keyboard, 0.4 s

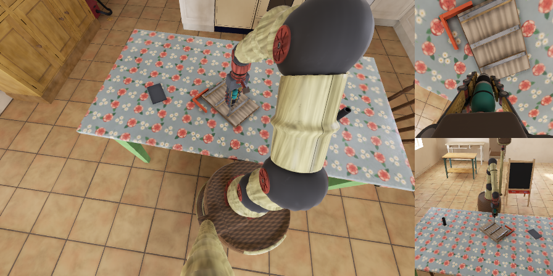R 133 696 525, 0 100 -1, 92 0 40, 34. Base. Camera 1623, 0 91 41, 100 0 0

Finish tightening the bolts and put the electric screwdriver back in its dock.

> x33
